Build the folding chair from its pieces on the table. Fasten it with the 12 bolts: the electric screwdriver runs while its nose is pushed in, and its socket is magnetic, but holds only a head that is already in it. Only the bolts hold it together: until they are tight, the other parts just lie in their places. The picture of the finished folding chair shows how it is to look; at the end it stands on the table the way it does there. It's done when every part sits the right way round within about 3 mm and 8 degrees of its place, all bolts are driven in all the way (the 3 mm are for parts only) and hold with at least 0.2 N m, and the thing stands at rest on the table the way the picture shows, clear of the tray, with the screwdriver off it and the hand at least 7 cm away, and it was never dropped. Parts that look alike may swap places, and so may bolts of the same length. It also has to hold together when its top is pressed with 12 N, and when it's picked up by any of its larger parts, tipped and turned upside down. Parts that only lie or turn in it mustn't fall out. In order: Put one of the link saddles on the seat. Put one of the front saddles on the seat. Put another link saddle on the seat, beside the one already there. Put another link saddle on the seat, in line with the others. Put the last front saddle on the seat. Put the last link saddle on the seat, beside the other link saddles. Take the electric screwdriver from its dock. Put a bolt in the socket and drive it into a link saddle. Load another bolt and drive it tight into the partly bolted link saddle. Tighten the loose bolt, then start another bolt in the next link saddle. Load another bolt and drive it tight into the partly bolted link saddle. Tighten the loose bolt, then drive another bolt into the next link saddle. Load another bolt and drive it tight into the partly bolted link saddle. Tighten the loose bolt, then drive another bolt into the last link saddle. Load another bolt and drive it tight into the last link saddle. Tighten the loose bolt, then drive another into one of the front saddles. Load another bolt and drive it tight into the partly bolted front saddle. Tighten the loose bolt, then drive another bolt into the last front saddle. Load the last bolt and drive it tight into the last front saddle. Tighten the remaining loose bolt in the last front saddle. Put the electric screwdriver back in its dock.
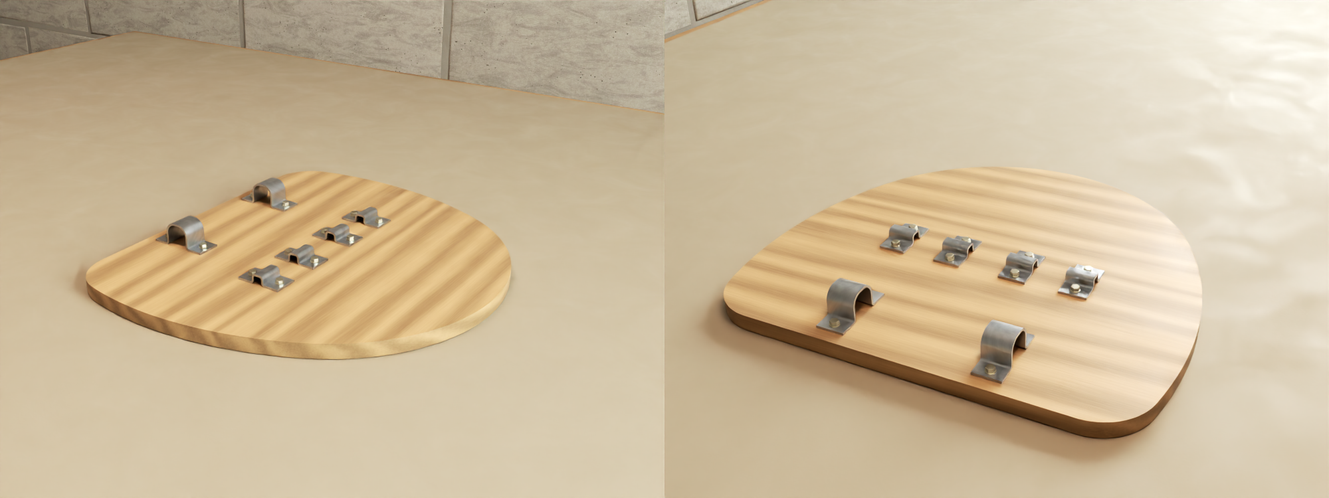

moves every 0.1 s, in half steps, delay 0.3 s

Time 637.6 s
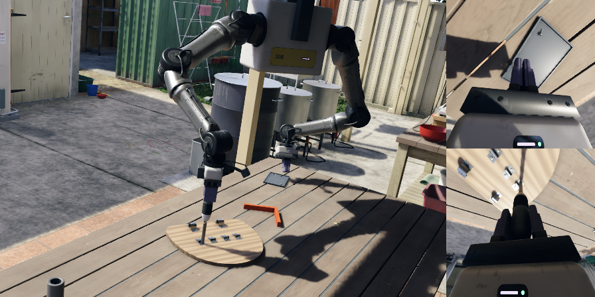C517 R509655611500600502505502400032e468565666 L597686788505590457401501490002e669613804

R500460497
R500484500
R500494500
hold
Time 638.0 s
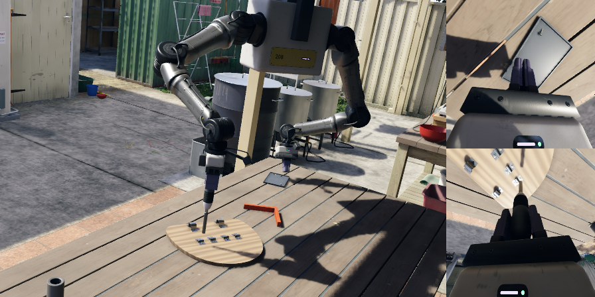C517 R508645611500600501505501400032e464560667 L597686788505590457401501490002e669613804

hold
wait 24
L500500497502500501500
R510496507 L500498490502498504500
R521494519e500492497 L501494478504496508500
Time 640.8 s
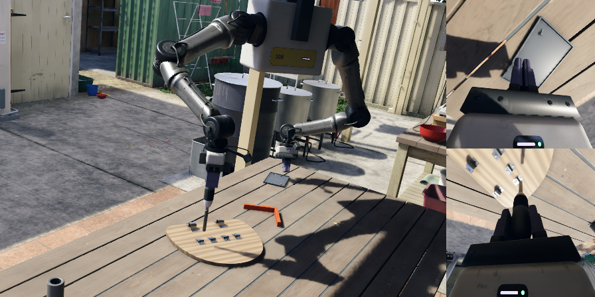C517 R508644611500600501505501400031e464560667 L597686788505590457401501490002e669613804

R540490536 L505490461508492516500
R558486549500502500500 L508488440513486523500
R572484560 L512490421517482528500
R577482567 L511490407518482532500
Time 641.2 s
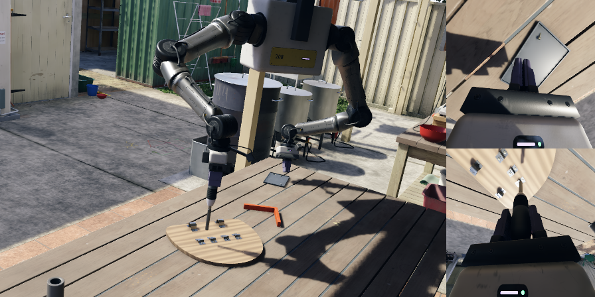C517 R513643615500600501505501400031e463559666 L597685784501592461401495486002e672612802

R579480571500502500500 L510490402523480533500
R581480572 L507488399523478533500e536482430
R582482570501502498500 L505488398524478531500
R582482570e537514481 L505490398527480531500
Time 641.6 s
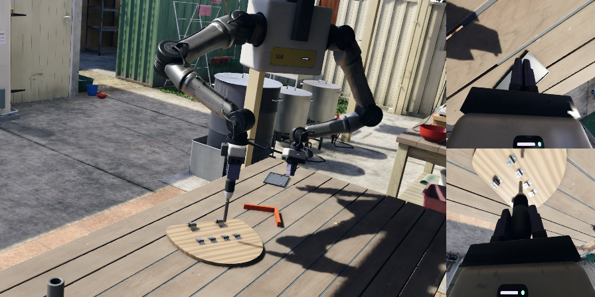C517 R529640629500600501504501400031e465560666 L600683765485595473407477471002e680608792

R584480572 L507490399529480527500
R585476570500502500500 L508488400531480526500
R585476573 L510486402532480527500
R584478572 L513484401533480526500
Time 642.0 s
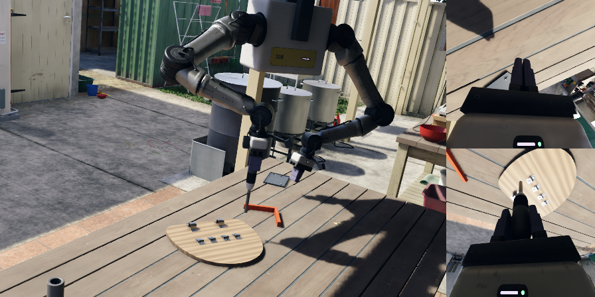C517 R547636644500600501503501400031e473564662 L602682743467594488420465451002e686604775

R581478572503502500500 L511482403533480523500
R579478571e576522480 L509484403534480521500
R578478572500502500500 L510486402537482521500e483480427
R579480571 L514484400538482519500
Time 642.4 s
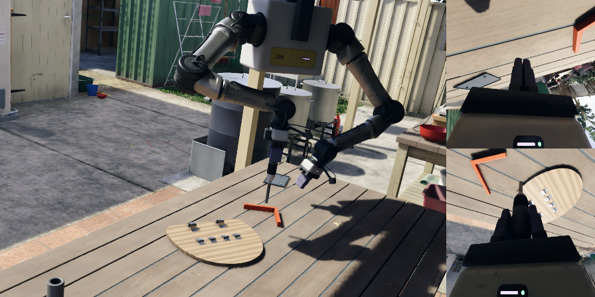C517 R565631659500600501501501400031e486570658 L605679722451587503435466432002e688597755

R581482572501502498500 L514480400539482518500
R581482572 L511480403539484518500
R581482569500502500500 L508482413536486515500
R582480568 L508486428531488512500
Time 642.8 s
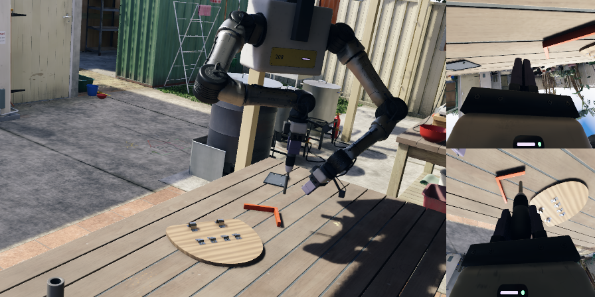C517 R582627675500600501499501400031e505575655 L608677701438576519449479416002e682595742

R577482564 L507490448522492507500
R569486558501502498500 L504494465514494505500
R552490545 L501496483508498503500
R533490530
